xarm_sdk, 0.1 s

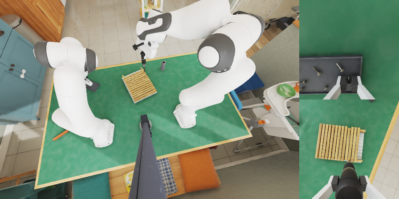R 503 -87 285, -15 38 -91, 92 38 0, 36. L 528 503 20, 0 0 -100, 62 79 0, 10. Camera -105 -11 887, 35 -7 -93, -21 -98 0
right.set_servo_cartesian([503.3, -87.0, 284.6, -180.0, -24.0, 112.3])
right.set_gripper_position(381)
left.set_servo_cartesian([527.8, 502.6, 19.7, 180.0, 0.1, 142.0])
left.set_gripper_position(104)

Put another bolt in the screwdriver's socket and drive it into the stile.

right.set_servo_cartesian([503.4, -87.1, 285.8, -180.0, -24.0, 112.3])
right.set_gripper_position(0)
left.set_servo_cartesian([527.6, 502.4, 17.3, 179.9, 0.1, 142.0])
left.set_gripper_position(72)
